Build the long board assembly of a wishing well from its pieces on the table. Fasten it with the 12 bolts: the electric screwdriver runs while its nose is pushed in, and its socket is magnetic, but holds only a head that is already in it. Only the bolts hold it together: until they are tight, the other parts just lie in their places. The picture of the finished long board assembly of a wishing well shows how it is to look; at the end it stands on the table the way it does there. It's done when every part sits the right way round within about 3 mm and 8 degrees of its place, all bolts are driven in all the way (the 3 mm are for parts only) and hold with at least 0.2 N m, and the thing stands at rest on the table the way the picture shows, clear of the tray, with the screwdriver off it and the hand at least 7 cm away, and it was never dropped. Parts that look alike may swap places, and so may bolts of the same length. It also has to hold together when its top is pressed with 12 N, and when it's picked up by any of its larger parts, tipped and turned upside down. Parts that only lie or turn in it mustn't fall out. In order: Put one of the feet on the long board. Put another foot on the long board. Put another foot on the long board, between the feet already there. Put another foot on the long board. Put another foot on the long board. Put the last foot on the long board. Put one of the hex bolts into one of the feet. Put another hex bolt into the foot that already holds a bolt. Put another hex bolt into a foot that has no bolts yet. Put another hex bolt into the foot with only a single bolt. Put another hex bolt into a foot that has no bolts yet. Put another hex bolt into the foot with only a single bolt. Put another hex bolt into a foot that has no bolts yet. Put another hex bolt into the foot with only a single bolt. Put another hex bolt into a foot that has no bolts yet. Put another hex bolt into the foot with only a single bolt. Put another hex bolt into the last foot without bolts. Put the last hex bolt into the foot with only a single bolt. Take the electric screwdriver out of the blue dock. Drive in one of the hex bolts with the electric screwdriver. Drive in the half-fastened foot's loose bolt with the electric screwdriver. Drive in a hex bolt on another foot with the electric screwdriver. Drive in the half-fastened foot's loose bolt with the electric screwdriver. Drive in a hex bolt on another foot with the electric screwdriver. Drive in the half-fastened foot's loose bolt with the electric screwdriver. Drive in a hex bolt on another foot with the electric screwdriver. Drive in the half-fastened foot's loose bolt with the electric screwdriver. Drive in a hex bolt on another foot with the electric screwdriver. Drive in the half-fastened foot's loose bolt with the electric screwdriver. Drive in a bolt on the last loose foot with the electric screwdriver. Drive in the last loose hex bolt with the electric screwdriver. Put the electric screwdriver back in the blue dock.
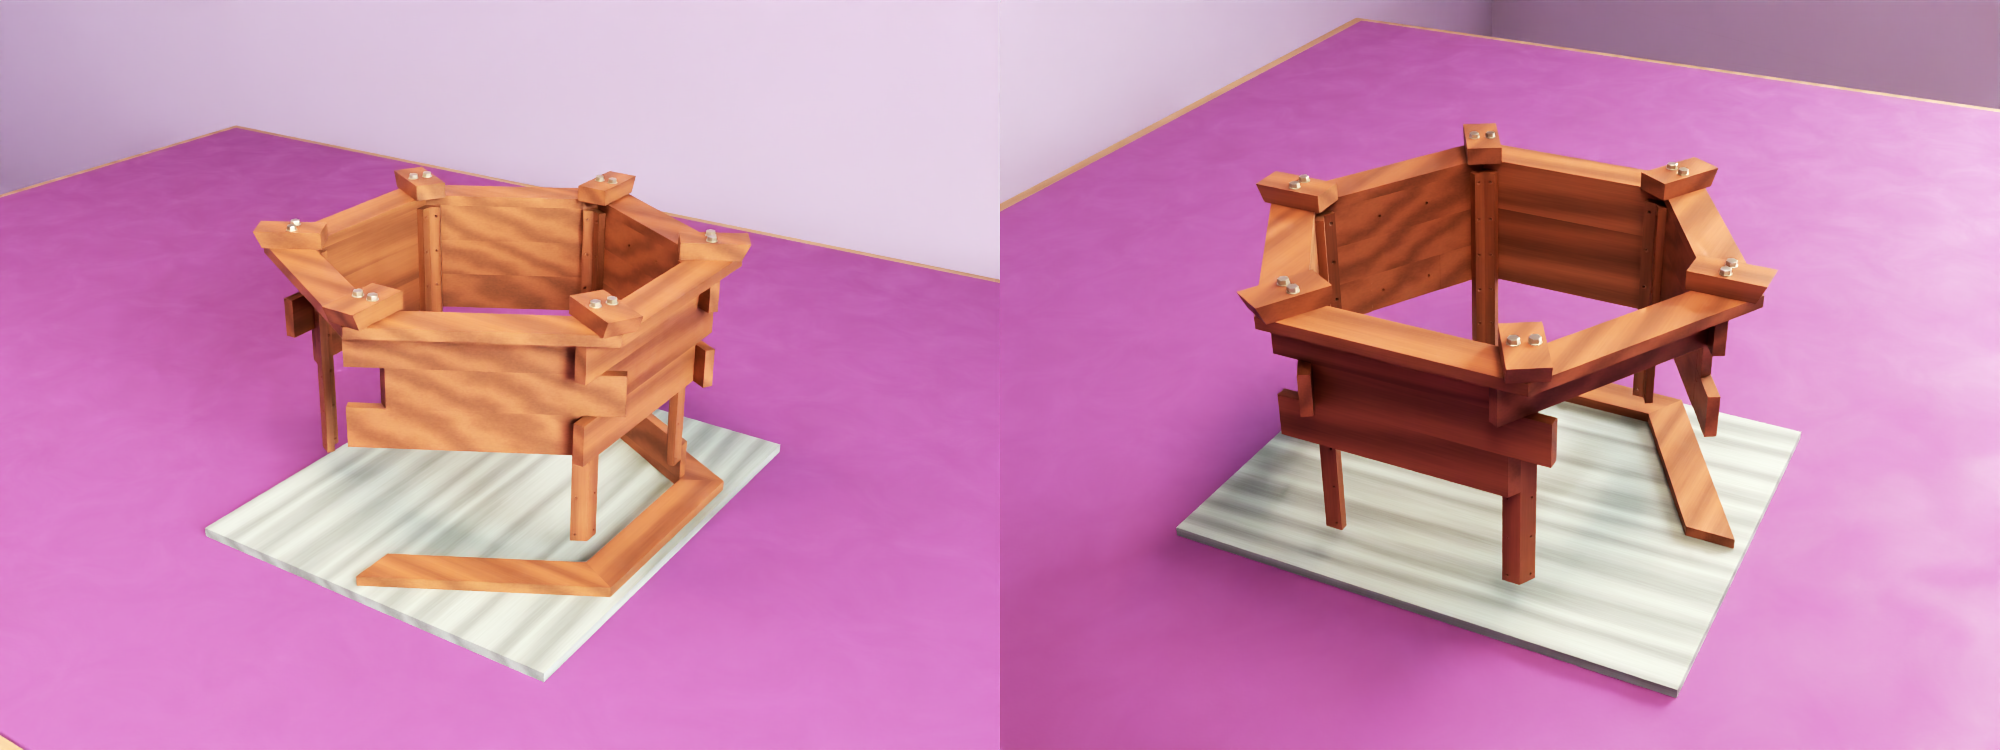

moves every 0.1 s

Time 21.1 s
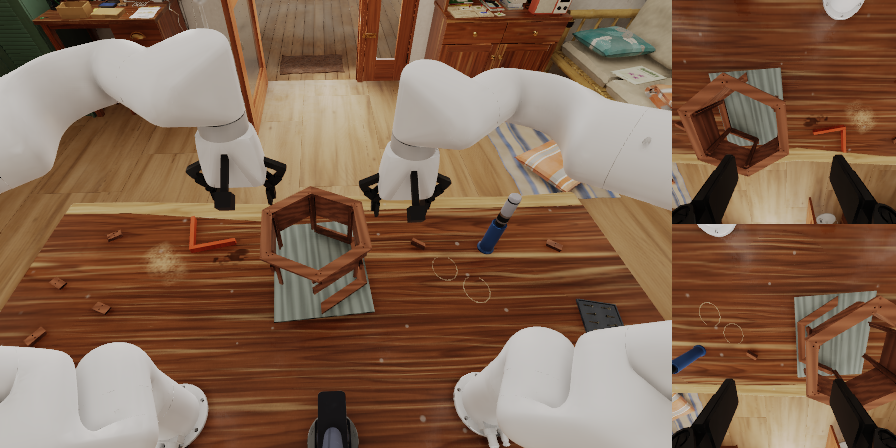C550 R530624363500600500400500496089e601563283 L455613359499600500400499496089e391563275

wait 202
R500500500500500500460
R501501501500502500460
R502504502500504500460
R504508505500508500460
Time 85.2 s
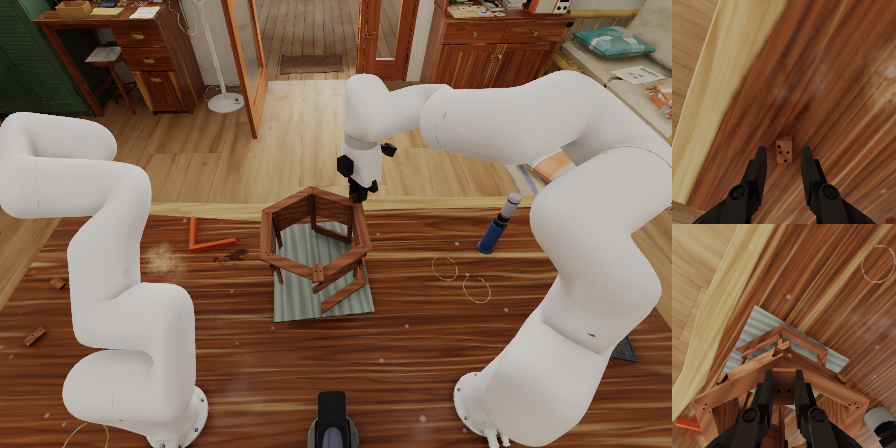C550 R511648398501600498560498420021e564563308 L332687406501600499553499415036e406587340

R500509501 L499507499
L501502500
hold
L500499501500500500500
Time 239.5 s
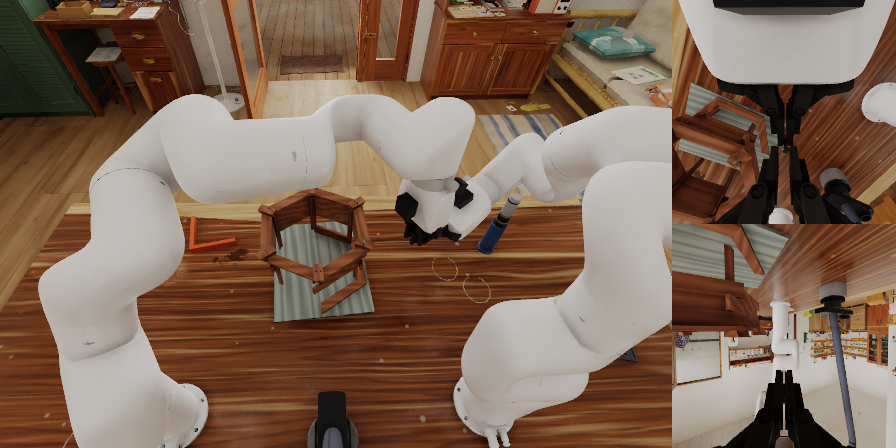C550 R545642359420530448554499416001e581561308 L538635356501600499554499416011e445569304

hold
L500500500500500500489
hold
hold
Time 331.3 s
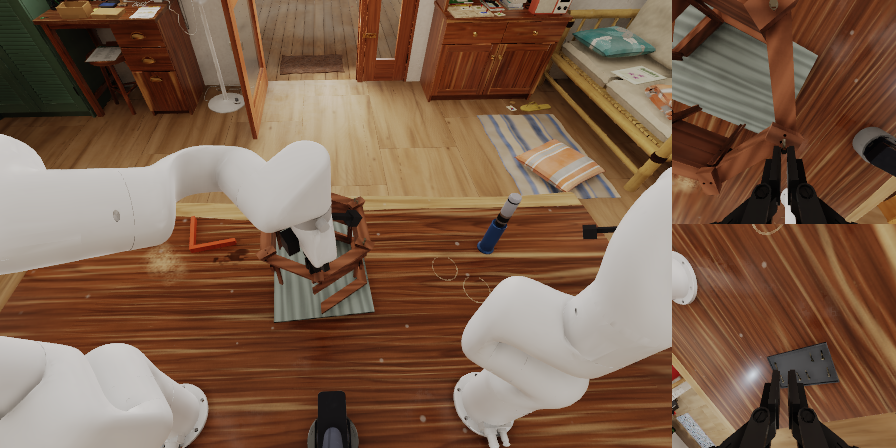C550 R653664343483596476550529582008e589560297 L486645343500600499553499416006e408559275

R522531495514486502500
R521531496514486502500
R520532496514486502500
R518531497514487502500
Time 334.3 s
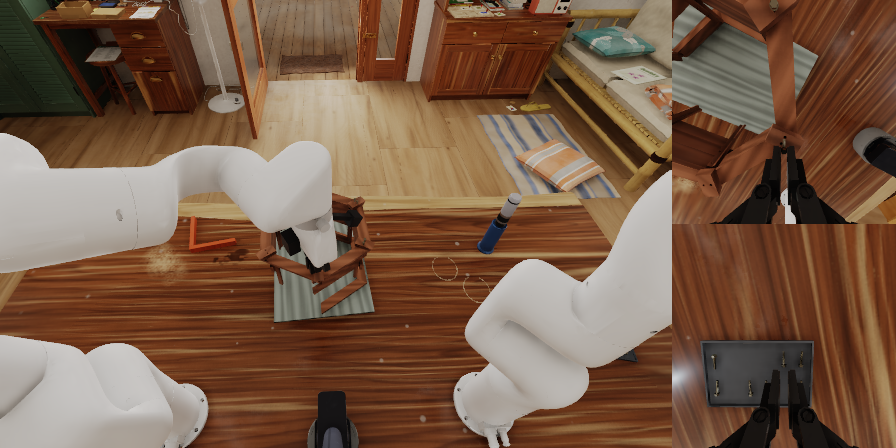C550 R665688341480598503516500599008e601564305 L486646344500600499554499416006e408559276

R486516503500499500500 L501503500
R487520503 L500504500
R489520502500499500500 L500502500
R495514501 L500503500
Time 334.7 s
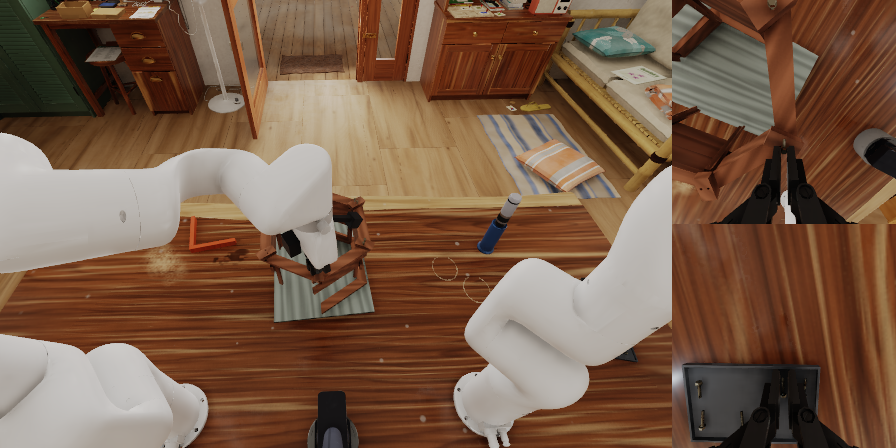C550 R661695342480598503515500599008e602565308 L487647344501600499553499415006e409559276

R499509500
R499507500 L500502500
R499508500
hold
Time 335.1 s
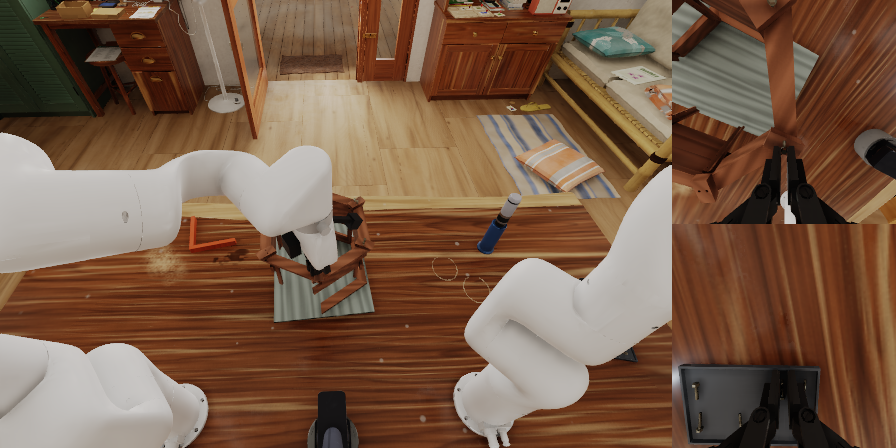C550 R661695342481598503515500599008e602565308 L487648344500600499553499416006e409559276

R499508499500500501491
hold
hold
hold
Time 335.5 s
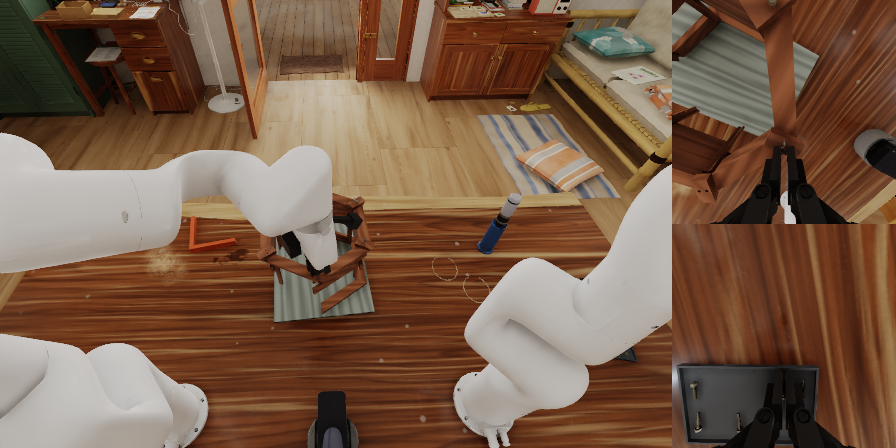C550 R661695342481598503515500599002e602565308 L487648344500600499553499416006e409559276

hold
R499505498
hold
hold
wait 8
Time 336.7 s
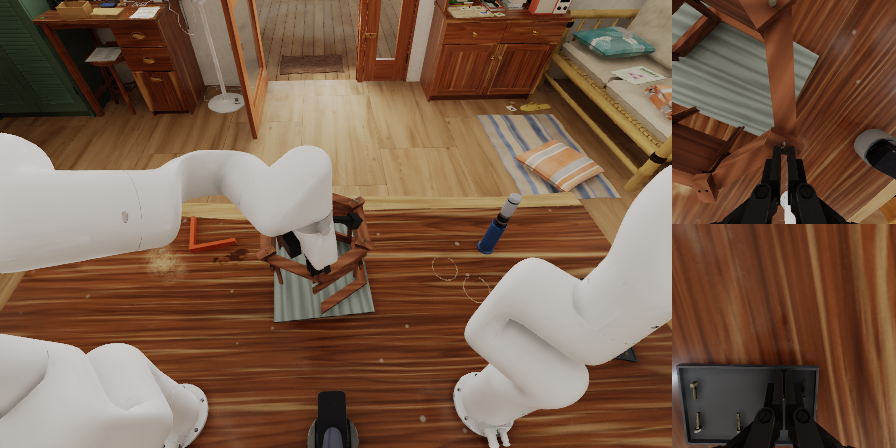C550 R661695342480598503515500599002e602565308 L487647344500600499553499416006e409559276

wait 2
R498503498
R498499498 L500501500
R498491498499501500500 L500503500
R500481499497504499500 L500505500
R501470501494507498500 L500505500
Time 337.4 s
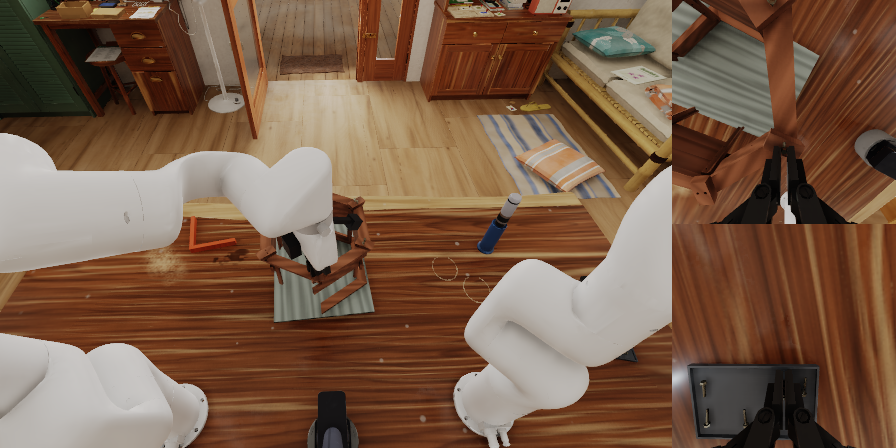C550 R661692342481598502518502598002e600564306 L487649344500600499553499416006e409559276

R498464501490511499500 L500503500
R496459502487513498500 L500502500
R494459502486514498500
R491462503486514498500 L500501500500500500514
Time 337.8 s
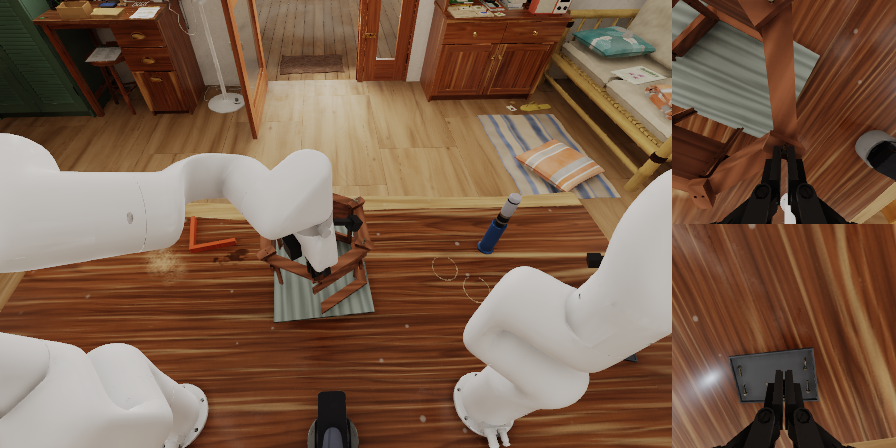C550 R659677342483598490534516593002e593561300 L487649344500600499553499415006e409559276

R489461503485515498500 L500501500500500500505
R486462504485514498500
R483463504486514498500
R481465505486514498500
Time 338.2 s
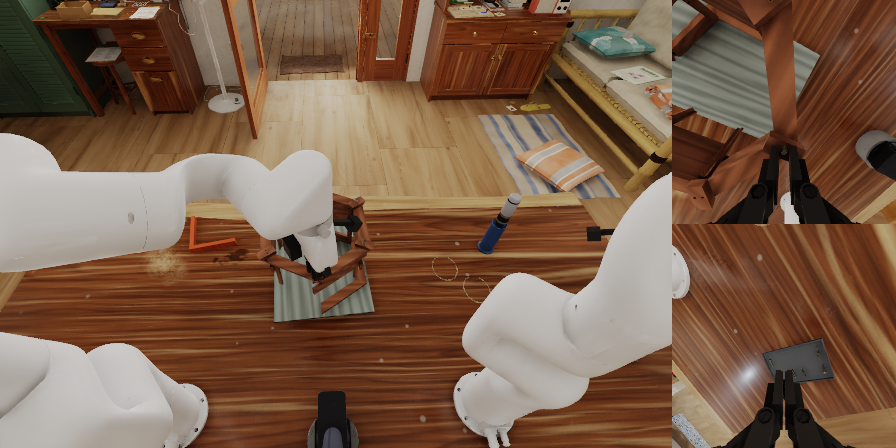C550 R654661344484595474553530579002e589560297 L487650344500600499553499415011e409559276

R478466507486515498500
R476469507486514498500
R473470508486514498500
R472472507485514498500
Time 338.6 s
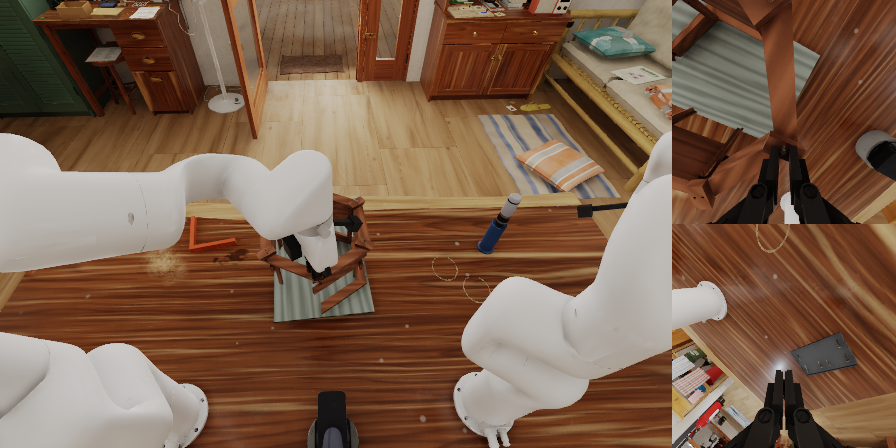C550 R644648346481590461569541560002e587560297 L487650344500600499553499415011e409559276

R469473509485515498500
R466476509485515498500 L500498500
R465478510486515499500 L499494500
R465479510486514499500 L503484501
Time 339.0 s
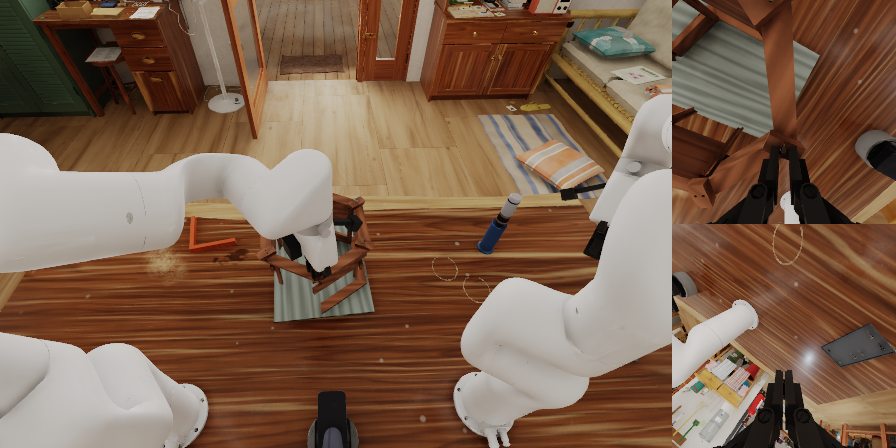C550 R631638350475582448580547536002e587560301 L487649343500600499553499415011e409559276

R464481510486514498500 L508473502
R462484510486515498500 L520465503
R462487510486515498500 L531465503
R462489510486515498500 L541467504
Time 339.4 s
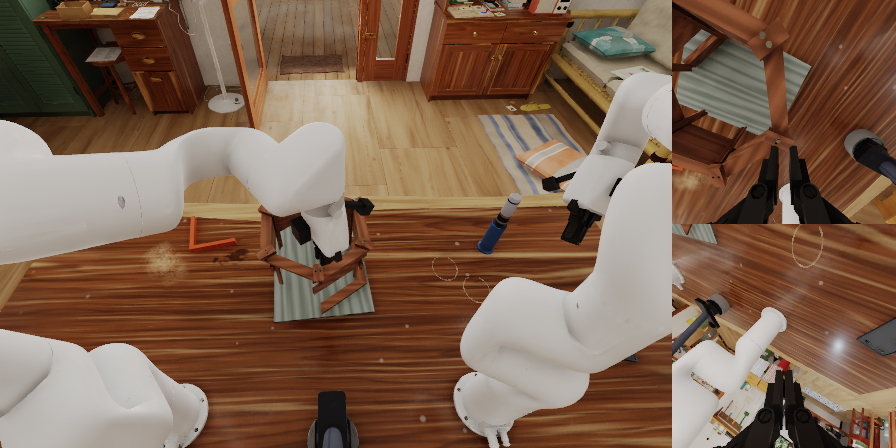C550 R617631354466573440587548510002e587561305 L494636345501600499553499415011e411559278

R461490510486514499500 L546471506
R461491510486515498500 L551476508
R460494511486515498500 L553481509
R459496511486515498500 L556486513
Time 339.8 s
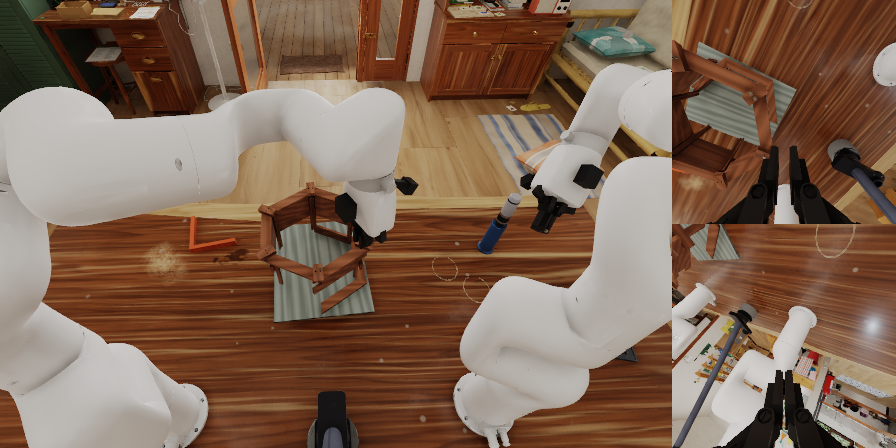C550 R601628358457562435588544483002e588562310 L514626348500600499554499416011e425560289

R460498509487515498500 L556493514
R460499508487515498500 L548503514
R458500508487515498500 L537510513
R460502508487515498500 L522513511
